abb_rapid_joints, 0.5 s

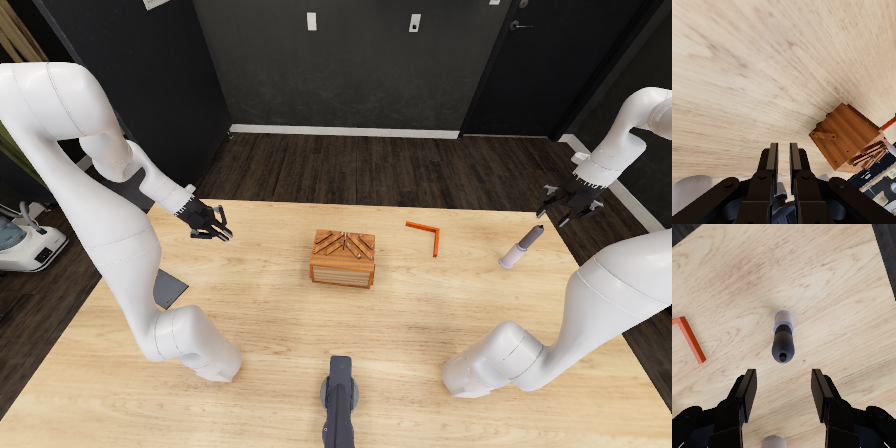R joints -47 24 -18 85 8 73 -2, 439 -593 1030, 0 0 -100, -50 -87 0, 50. L joints -20 27 19 109 -33 73 19, 387 385 940, -5 -55 -83, 61 -68 41, 10. Camera -83 4 1581, 64 4 -77, 6 -100 0
T_ROB_R: MoveAbsJ [-47.2,24.0,-18.3,84.5,7.6,72.7,-1.7], vmax, fine, tool0;
T_ROB_R: g_MoveTo 49.8;
T_ROB_L: MoveAbsJ [-19.9,27.0,18.7,109.4,-33.4,73.3,19.4], vmax, fine, tool0;
T_ROB_L: g_MoveTo 10.3;

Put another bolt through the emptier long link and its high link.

T_ROB_L: MoveAbsJ [-18.0,26.0,28.9,109.3,-29.8,70.8,-6.2], vmax, fine, tool0;
